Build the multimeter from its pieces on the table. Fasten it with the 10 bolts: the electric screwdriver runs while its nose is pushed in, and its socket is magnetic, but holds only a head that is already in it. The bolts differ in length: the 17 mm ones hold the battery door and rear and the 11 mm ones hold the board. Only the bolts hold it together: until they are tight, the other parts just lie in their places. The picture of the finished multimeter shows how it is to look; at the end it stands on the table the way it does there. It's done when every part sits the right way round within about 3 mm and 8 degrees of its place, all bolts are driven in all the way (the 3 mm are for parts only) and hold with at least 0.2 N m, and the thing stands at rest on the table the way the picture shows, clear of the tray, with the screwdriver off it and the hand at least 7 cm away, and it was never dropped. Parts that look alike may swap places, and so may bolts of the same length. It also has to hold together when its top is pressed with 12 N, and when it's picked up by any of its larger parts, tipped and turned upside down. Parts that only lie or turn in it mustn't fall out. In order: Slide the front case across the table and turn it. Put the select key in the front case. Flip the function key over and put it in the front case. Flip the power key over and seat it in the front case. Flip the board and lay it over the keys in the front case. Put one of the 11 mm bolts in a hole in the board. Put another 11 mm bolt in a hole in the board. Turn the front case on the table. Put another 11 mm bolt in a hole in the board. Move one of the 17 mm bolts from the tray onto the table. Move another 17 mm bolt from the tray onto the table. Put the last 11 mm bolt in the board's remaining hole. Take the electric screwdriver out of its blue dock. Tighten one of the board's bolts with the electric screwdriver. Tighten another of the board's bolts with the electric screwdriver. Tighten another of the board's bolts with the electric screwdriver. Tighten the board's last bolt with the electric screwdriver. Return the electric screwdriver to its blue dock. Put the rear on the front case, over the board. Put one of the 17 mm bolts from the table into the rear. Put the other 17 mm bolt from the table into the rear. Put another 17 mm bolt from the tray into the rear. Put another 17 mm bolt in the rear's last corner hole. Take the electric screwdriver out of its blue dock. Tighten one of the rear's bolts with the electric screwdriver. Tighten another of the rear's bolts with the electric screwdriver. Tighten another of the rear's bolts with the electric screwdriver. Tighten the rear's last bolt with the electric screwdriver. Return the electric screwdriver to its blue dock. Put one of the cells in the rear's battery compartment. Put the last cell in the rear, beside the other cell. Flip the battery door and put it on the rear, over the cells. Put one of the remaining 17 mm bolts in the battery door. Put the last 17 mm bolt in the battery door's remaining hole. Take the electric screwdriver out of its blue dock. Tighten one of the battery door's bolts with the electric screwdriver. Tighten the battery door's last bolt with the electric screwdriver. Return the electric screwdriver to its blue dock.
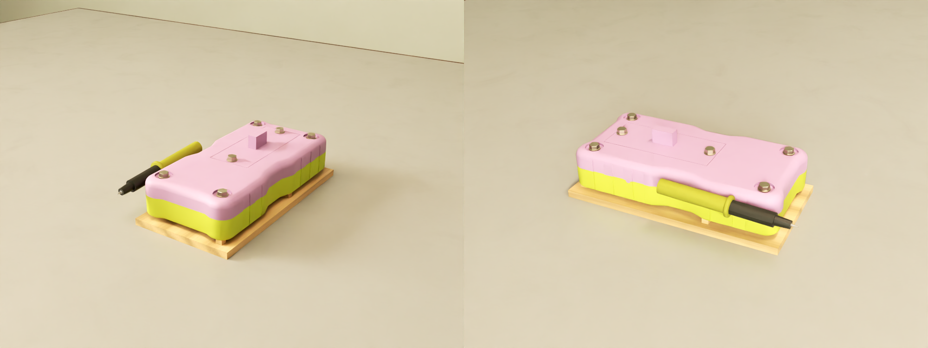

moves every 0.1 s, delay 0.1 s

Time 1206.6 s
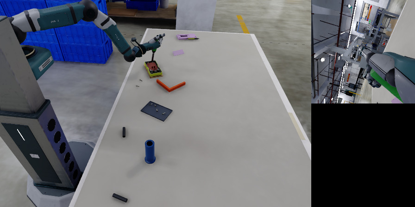C541 R505636577533460585594516471000t567594579i521543577m505543575e418581517

R491492529483499495500
R491492529484499495500
R491492526485499496500
R492493522487499497500i501500494
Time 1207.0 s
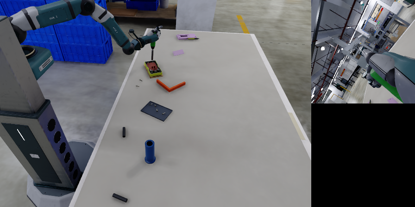C541 R502633588531476592595504469000t567594579i521543577m505542575e415576520

R495495514492499498500
hold
hold
R499499501499500500500
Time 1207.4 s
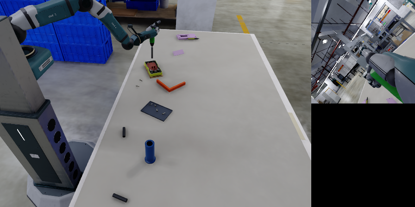C541 R500632595529488595596495471000t567594579i522543577m505542575e413573522

hold
hold
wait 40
R499500498
R499501486499502500500
